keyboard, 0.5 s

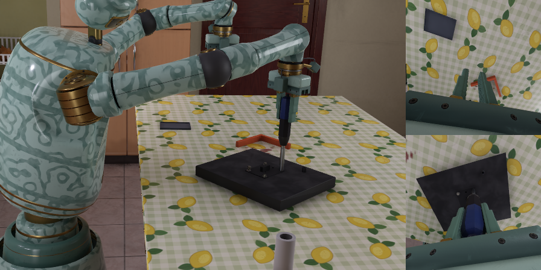R 247 419 1486, 0 100 0, 68 0 -73, 31. L 79 386 1948, 0 100 0, 98 0 18, 20. Base. Camera 617, 1 31 95, 100 -4 0

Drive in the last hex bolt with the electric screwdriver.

R> x10
